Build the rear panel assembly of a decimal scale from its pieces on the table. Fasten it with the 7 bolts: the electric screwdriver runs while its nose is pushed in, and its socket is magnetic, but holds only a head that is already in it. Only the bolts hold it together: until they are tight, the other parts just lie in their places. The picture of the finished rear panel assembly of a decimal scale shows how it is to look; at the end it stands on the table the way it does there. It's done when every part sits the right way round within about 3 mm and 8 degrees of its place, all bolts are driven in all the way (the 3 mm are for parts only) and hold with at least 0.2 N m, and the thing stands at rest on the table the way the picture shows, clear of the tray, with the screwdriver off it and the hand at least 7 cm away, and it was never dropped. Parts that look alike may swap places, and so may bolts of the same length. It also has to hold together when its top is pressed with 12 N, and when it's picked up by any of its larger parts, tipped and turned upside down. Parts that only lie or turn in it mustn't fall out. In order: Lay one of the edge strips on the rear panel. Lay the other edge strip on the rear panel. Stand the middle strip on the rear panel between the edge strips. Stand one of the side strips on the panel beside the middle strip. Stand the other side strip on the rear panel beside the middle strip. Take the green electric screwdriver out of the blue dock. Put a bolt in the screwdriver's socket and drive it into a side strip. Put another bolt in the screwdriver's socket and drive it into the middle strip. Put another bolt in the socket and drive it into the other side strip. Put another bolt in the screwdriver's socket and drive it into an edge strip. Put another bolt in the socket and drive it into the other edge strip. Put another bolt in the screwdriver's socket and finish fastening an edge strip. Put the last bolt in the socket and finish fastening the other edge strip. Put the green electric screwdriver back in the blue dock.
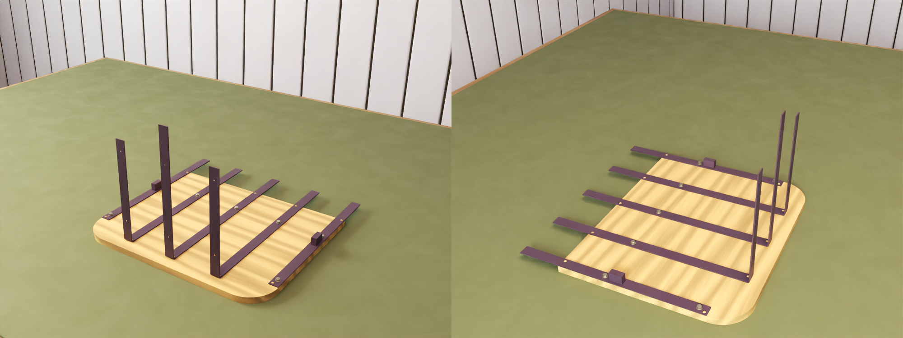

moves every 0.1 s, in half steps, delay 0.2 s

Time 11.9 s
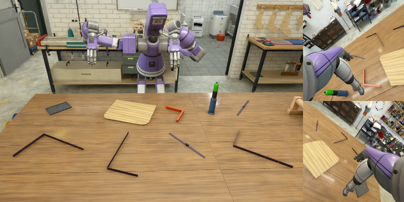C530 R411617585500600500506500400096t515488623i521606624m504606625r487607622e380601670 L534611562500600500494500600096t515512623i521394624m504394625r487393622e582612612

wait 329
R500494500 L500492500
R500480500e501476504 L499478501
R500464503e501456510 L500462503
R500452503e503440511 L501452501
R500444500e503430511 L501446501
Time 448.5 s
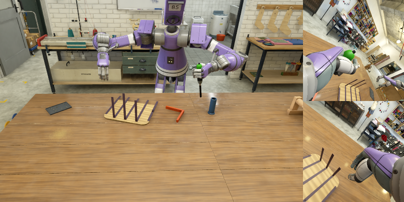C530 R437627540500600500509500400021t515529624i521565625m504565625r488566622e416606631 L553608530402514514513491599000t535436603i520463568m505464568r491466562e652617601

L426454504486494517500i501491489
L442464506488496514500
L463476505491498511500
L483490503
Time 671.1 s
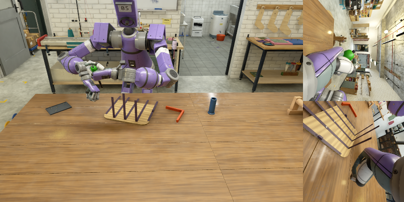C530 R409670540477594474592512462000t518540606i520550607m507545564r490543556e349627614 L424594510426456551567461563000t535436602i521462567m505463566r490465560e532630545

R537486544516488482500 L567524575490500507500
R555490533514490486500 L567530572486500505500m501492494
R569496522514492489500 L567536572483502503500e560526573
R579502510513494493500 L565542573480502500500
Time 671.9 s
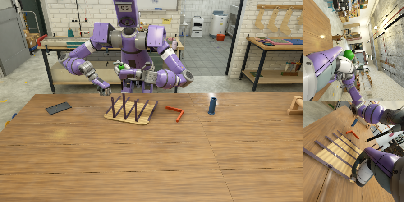C530 R431670554502600493597496477000t518540606i520550607m507545564r490543556e353633610 L454606542430462560570478568000t535436602i520462567m506462567r490465560e560643575

R602520479503500500500 L557552565473500495500
R602522479504500501500 L554554565472500494500m499493493
R599526479 L553556563472502494500
R595532480501502501500 L551560562475502494500
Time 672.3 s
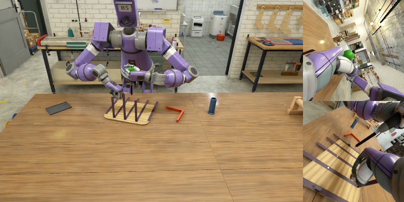C530 R452673551502600496597497477000t518540606i520550607m507545564r490543556e369644596 L466617556428476566569490572000t535436602i520462567m506462566r490465560e571641592

R588540482501502501500 L547568557476502495500
R575546486501502501500 L540572547479502495500i501492491e507492565
R555548488 L531570534485502495500
R528542492500500500500 L517558520492502497500
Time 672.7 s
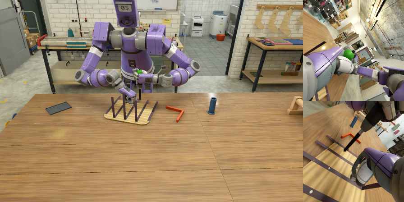C530 R473680546500600499597499476000t518540606i520550607m507545564r490543556e387651586 L477630569428492569569501572000t535436602i520462567m505463566r490465560e576638610

R511532497 L507540510496500499500
R503516500 L501518504
R500504500
L500500500499502499500i502492491m501492494
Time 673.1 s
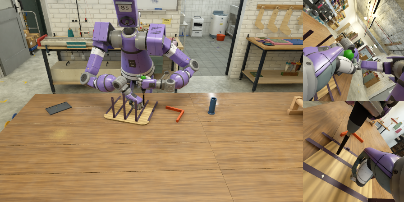C530 R481689545500600500597500476000t518540606i520550607m507545564r490543556e395654585 L481642574428498569569505572000t535436602i520462567m505463566r490465560e575639618

hold
hold
L500498500497500500500
hold
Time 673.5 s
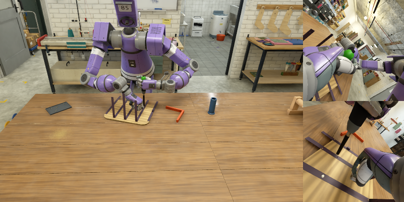C530 R481690545500600500597500476000t518540606i520550607m507545564r490543556e395654586 L481643574428498570570505572000t535436602i521461567m506462567r490465560e575639617

hold
L500500500i500492491m499493493
hold
hold
hold
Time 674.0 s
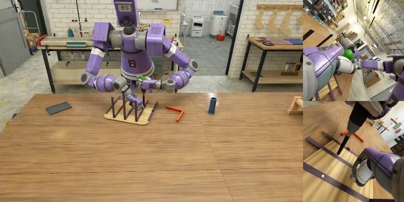C530 R481690545500600500597500476000t518540606i520550607m507545564r490543556e395654586 L481643574428499570570506572000t535436602i520461567m505462566r490465560e575639617

hold
hold
hold
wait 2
Lr499490494
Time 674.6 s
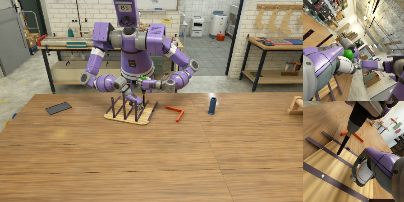C530 R481690545500600500597500476000t518540606i520550607m507545564r490543556e395654586 L481643574428499570570506572000t535436602i520461567m505462566r490465560e575639617

hold
hold
Lm501492493
Li501492490
Lr499491493
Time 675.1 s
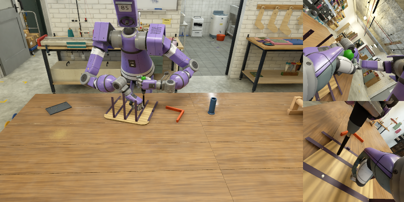C530 R481690545500600500597500476000t518540606i520550607m507545564r490543556e395654586 L481643574428499570570506572000t535436602i520461567m505462566r490465561e575639617

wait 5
Lm499492494
Lr499491493
hold
hold
Lm500493493
Li502492491
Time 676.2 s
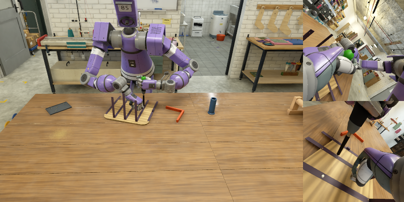C530 R481690545500600500597500476000t518540606i520550607m507545564r490543556e395654586 L481643574428499570570506572000t535436602i520461567m505462566r490465560e575639617

hold
L499500499
L497502497
L496504496
L497506497
L500504497i501492491
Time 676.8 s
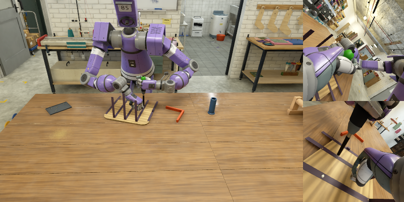C530 R481690545500600500597500476000t518540606i520550607m507545564r490543556e395654586 L481644574428499570570506572000t535436602i521461567m505462566r490465560e575640617

hold
hold
Lm501493493
Li500492491
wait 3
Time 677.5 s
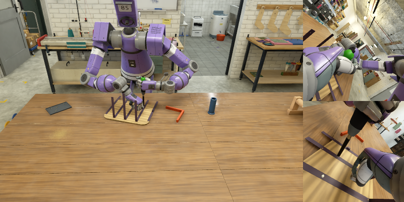C530 R481690545500600500597500476000t518540606i520550607m507545564r490543556e395654586 L481644573428499570570506572000t535436602i520461567m506462566r490465560e574641617

Lr499491492
hold
Lm500492494
hold
hold
Lm499492493
Lr500491493
Li501492491
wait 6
Lm500492494
Lr499491494
L497500500
L497502500i502492490
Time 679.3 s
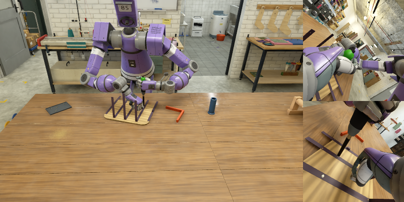C530 R481690545500600500597500476000t518540606i520550607m507545564r490543556e395654586 L481644573428499570570506572000t535436602i520461567m505462566r491465560e574640617

L499504501m501493493r499491493
L499504501
L499504501
L500504500
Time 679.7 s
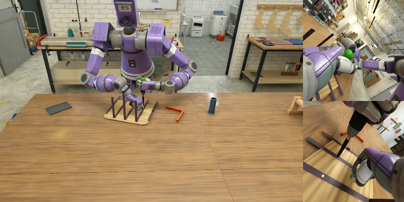C530 R481690545500600500597500476000t518540606i520550607m507545564r490543556e395654586 L480645574428499570570506572000t535436602i521461567m506462566r491465560e574641617

Li501492491
L500502500
Li500492491
Lm499492493
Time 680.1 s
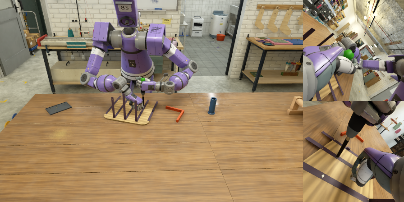C530 R481690545500600500597500476000t518540606i520550607m507545564r490543556e395654586 L480645574428499570570506572000t535436602i521461567m506462566r491465560e574641617

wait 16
L501500499
hold
L504500499
hold
Li501492491m501492493
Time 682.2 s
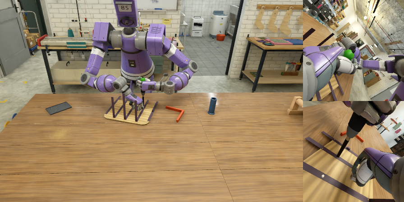C530 R481690545500600500597500476000t518540606i520550607m507545564r490543556e395654586 L480645574428499570570506572000t535436602i520461567m505462566r490465560e574641617

L501500499
hold
L503500500
L503500500
hold
L499500499m499492493
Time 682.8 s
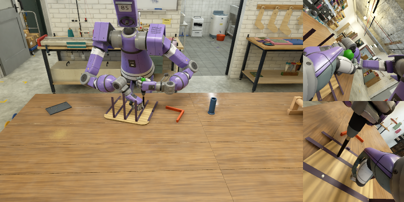C530 R481690545500600500597500476000t518540606i520550607m507545564r490543556e395654586 L481646574428499570570506572000t535436602i520461567m506462566r490465560e574641617

hold
L497500500
hold
L497500500500500500500
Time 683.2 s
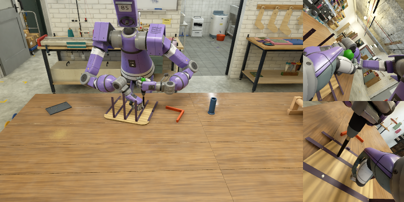C530 R481690545500600500597500476000t518540606i520550607m507545564r490543556e395654586 L481645573428499570570506572000t535436602i520461567m505462566r490465560e574641617

L500500500
hold
hold
hold
hold
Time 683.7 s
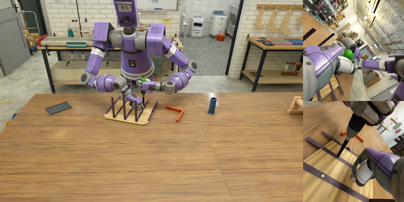C530 R481690545500600500597500476000t518540606i520550607m507545564r490543556e395654586 L481646573428499570569505572000t535436602i520461567m505462566r490465560e574641617

hold
hold
hold
Lm501492494
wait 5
Lm499493493
hold
hold
hold
hold
L500502500
L501504499
L501506499
L500506500
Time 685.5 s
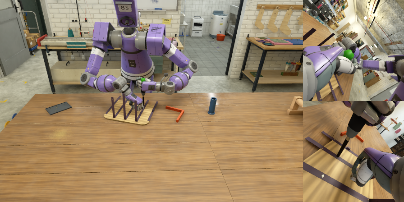C530 R481690545500600500597500476000t518540606i520550607m507545564r490543556e395654586 L481646573428499570570505572000t535436602i520461567m505462566r490465560e574641617

L500506500e503498497
L500508500
L501508499
Li501492490m501493493
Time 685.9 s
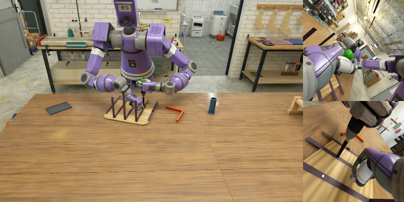C530 R481690545500600500597500476000t518540606i520550607m507545564r490543556e395654586 L481647573428499570570506572000t535436602i520461567m505462566r490465560e574641617

hold
L500506497
hold
L501506499
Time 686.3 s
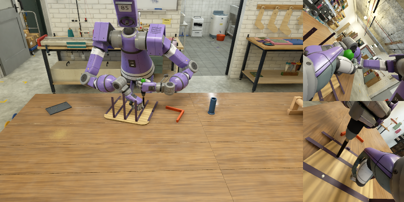C530 R481689545500600500597500476000t518540606i520550607m507545564r490543556e395654586 L481647573428499570570506572000t535436602i520461567m506462566r491465560e574641617

Lm499492493
L501506499
L501508499r498491492
hold
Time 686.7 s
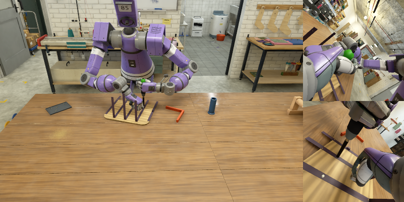C530 R481690545500600500597500476000t518540606i520550607m507545564r490543556e395654586 L481647573428499570570506572000t535436602i520461567m506462566r491465560e574641617

hold
Lr499491493
hold
L501506499m500492494
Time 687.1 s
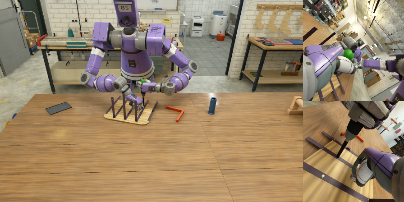C530 R481689545500600500597500476000t518540606i520550607m507545564r490543556e395654586 L481648573428499570570506572000t535436602i520462566m505462566r490465560e574641617

hold
L501508499
hold
hold
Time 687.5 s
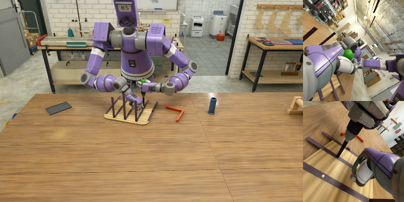C530 R481690545500600500597500476000t518540606i520550607m507545564r490543556e395654586 L481648574428499570570506572000t535436602i520461567m505462566r490465560e574641617

hold
L500508497i501492491
Lr500491493
hold
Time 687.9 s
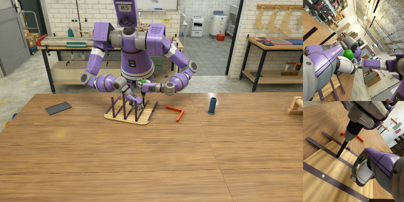C530 R481689545500600500597500476000t518540606i520550607m507545564r490543556e395654586 L481648574428500570570506572000t535436602i520461567m505462566r490465560e574641617

L501508499m500493493
hold
hold
hold
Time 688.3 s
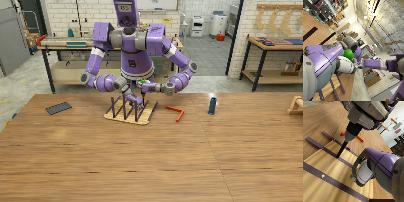C530 R481689545500600500597500476000t518540606i520550607m507545564r490543556e395654586 L481648573428500570570506572000t535436602i520461567m506462567r491465560e573642617

hold
hold
hold
Lr498491493
